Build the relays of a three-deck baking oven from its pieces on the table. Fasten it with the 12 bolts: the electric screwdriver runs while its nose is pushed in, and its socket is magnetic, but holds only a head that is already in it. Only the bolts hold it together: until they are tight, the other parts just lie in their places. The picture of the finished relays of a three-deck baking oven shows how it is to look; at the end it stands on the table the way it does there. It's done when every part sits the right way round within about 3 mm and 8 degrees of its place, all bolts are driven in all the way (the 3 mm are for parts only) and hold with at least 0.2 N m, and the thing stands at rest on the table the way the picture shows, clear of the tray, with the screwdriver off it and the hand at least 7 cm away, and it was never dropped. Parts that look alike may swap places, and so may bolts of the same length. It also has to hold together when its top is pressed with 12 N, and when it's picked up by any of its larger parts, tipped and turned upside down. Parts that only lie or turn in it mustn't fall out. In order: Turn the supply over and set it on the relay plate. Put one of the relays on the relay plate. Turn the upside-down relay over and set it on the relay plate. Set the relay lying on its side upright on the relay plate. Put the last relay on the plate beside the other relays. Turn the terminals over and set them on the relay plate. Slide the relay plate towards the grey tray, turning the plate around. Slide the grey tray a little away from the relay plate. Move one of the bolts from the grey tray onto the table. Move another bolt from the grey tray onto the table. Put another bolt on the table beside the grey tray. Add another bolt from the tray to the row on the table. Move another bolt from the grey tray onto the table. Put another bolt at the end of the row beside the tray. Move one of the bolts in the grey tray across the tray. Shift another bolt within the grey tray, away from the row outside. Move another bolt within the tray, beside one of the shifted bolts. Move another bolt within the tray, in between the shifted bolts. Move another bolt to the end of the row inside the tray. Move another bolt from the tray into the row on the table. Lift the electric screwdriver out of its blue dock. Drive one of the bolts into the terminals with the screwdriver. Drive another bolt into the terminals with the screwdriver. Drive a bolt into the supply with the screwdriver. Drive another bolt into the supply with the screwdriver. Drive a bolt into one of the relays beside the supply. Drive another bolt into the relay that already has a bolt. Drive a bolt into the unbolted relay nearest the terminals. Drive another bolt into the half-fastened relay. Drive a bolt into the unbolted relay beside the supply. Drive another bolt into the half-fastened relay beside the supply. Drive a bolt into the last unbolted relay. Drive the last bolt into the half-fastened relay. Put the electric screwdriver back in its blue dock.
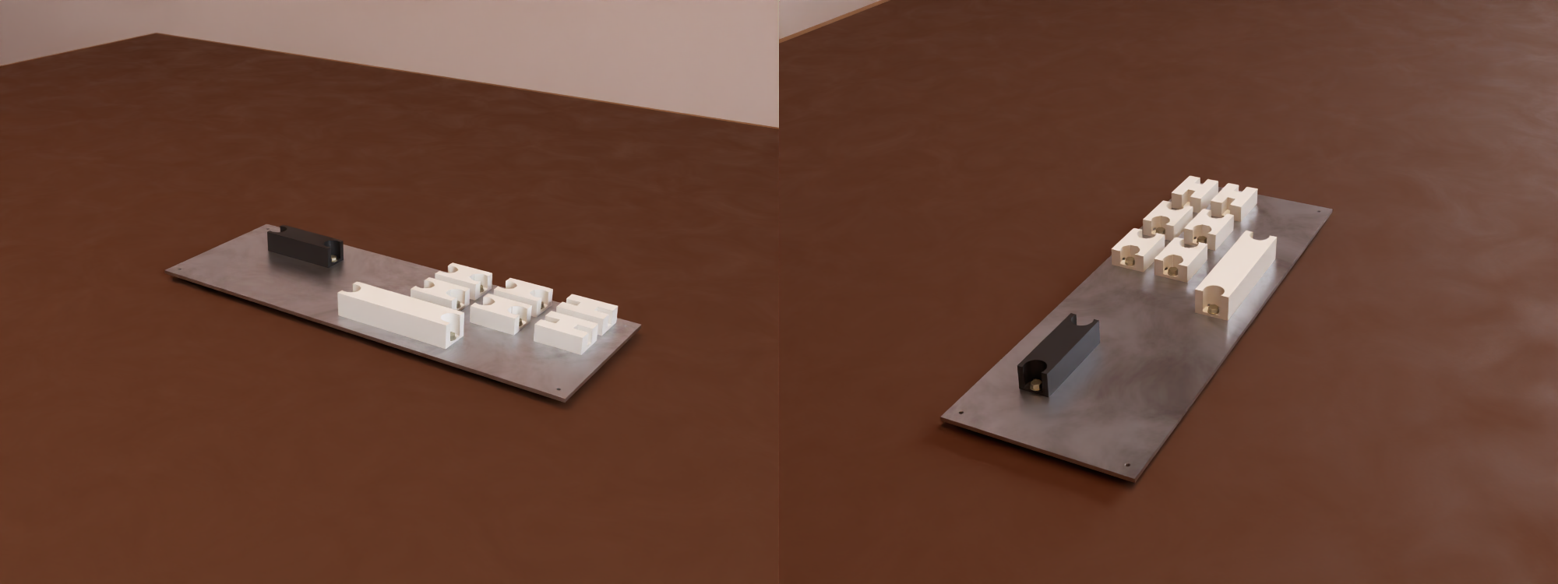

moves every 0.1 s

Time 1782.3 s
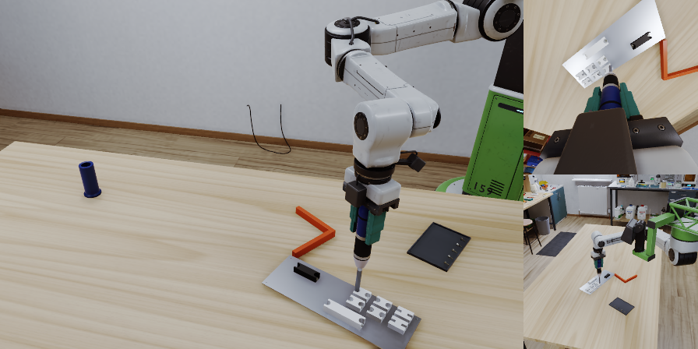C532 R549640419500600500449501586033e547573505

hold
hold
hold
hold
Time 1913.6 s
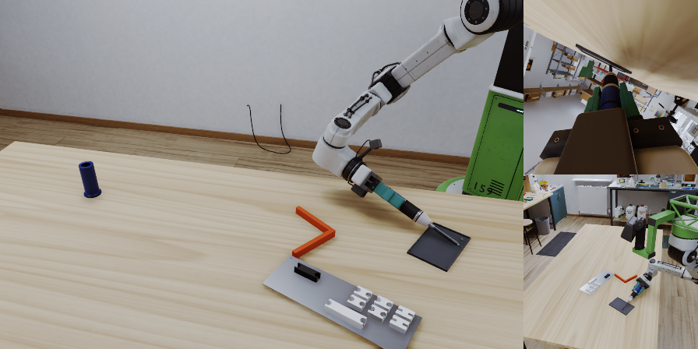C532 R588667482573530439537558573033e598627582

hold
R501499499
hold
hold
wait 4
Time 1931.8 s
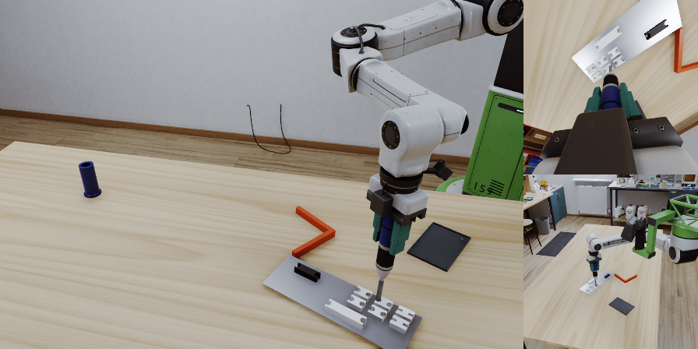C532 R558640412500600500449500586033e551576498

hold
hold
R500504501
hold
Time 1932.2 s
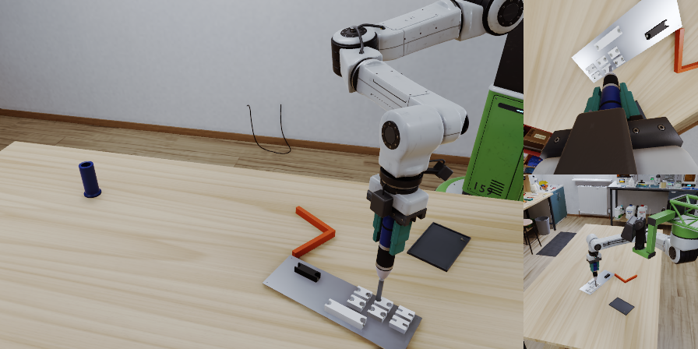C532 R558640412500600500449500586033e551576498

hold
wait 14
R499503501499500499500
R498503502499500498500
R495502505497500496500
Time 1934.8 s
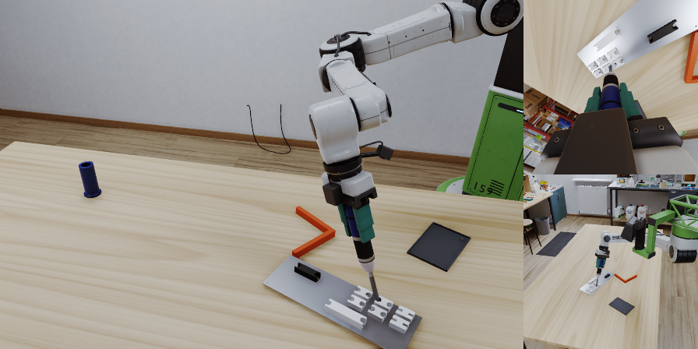C532 R547642421530593478454534582033e548585517

R488508508494500490500
R490506507495500492500
R493503506496500494500e500505507
R496497505497500496500
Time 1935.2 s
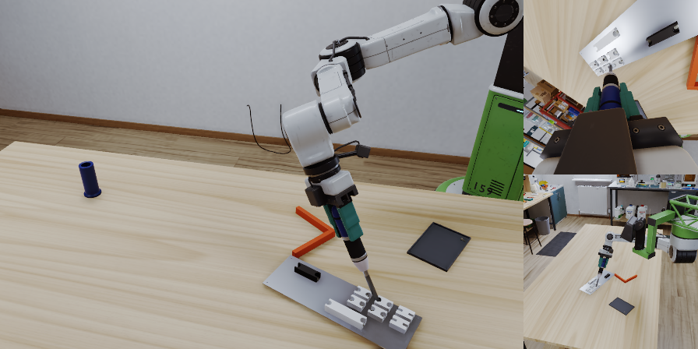C532 R543644423540587471459546579033e549590521

R498491506
R502486512499501498500
R506486520498502496500
R513489528496504493500
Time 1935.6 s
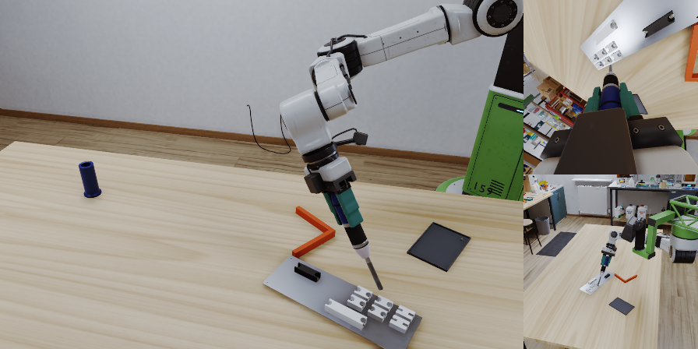C532 R545639430543584467462549578033e548590528

R519493536494505491500e509517550
R524497542493505490500
R528502545492506489500
R531507545492506488500e531532558
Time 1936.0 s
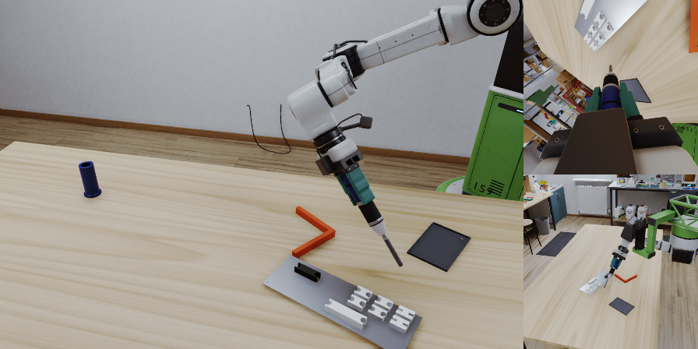C532 R555639447551573455477562575033e555600551

R532509545493505488500
R532511544493505489500
R532512543493505489500e546529547
R532513543493504488500
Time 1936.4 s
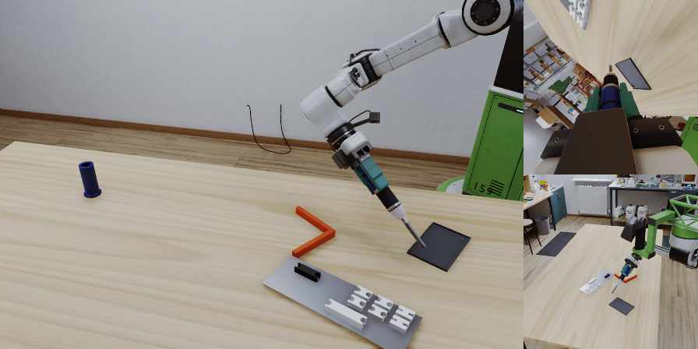C532 R569644465557560444493572569033e573613572

R532515542494504488500
R532519540494504488500
R531522539493504488500e553514530
R530524537493503489500
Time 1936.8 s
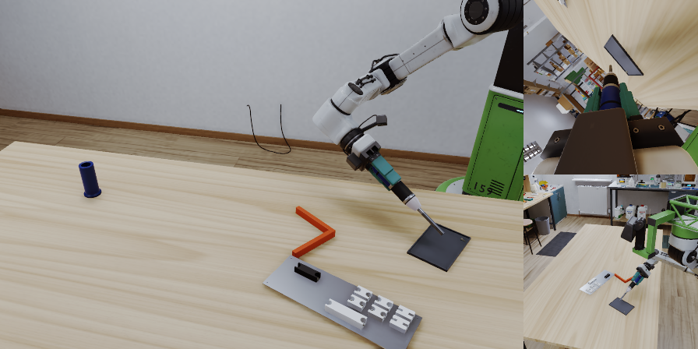C532 R582653482562544435510578562033e596621587

R529526536494503490500
R525526529496502491500
R520524522497501493500
R513520513498500495500
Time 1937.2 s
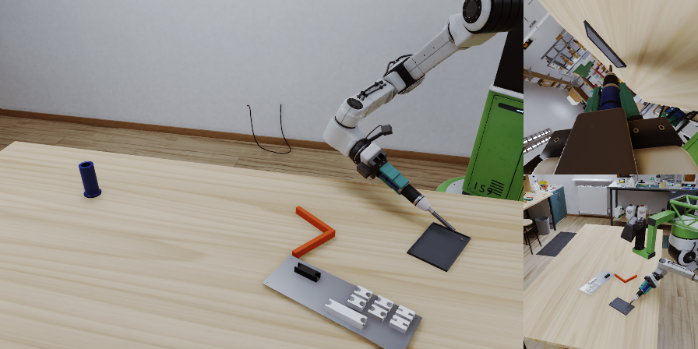C532 R591663493564533430520580556033e611623593

R507514505
R503509501
R502505500
R501502500
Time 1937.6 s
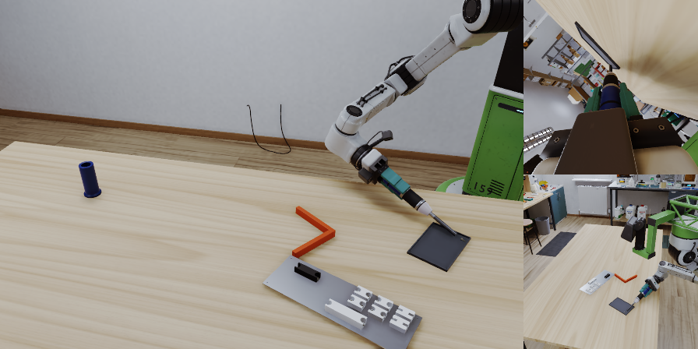C532 R593667493564532430521580556033e613624593

R500500499499501499500
hold
R500499500
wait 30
R501499500
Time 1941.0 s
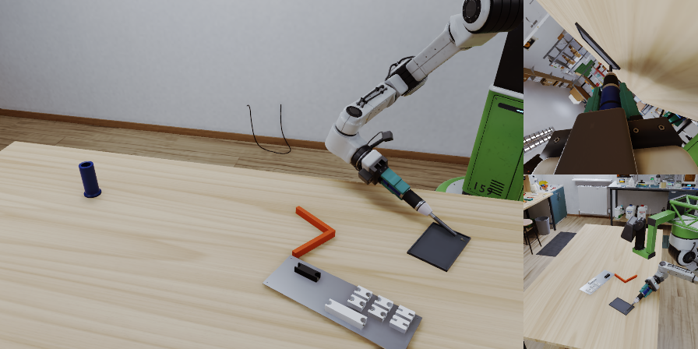C532 R593667493564531430522580556033e614625593

R501499499
R502500497
R503500496
R504500495
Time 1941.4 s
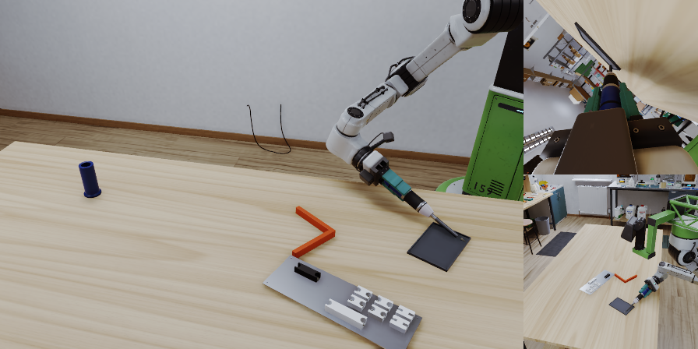C532 R594667492564531430522580556033e614625593

R503500496
R503500497
R503499498
R503499499
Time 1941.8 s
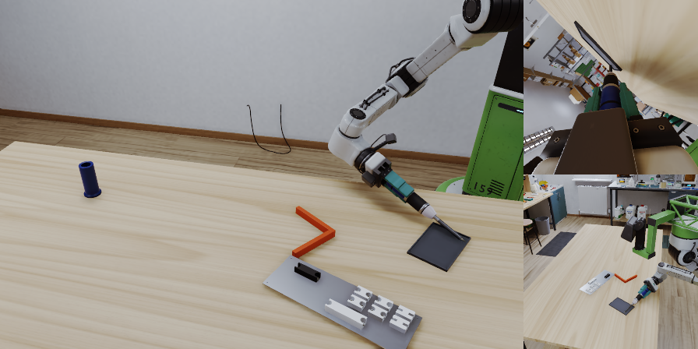C532 R595667490564531430522580555033e614626592

R502499499
R502499498
R502499498
R501500498
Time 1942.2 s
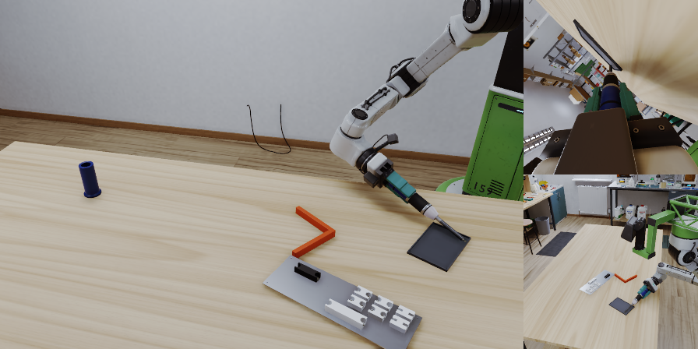C532 R596667490564531430522580556033e614626592

R501499499
hold
hold
hold
hold
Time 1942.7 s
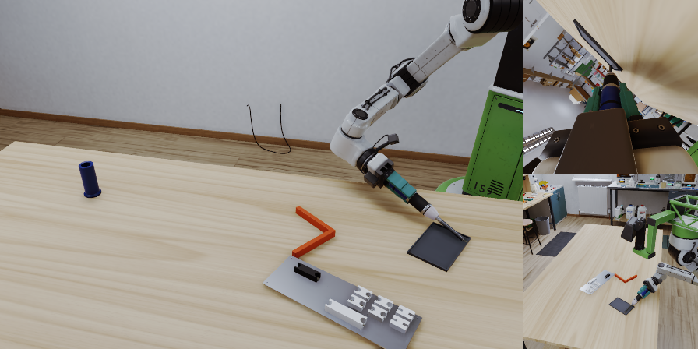C532 R596667490564531430522580555033e614626592

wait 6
R500499500
R499499501
R498496502
R496494501
R493493499
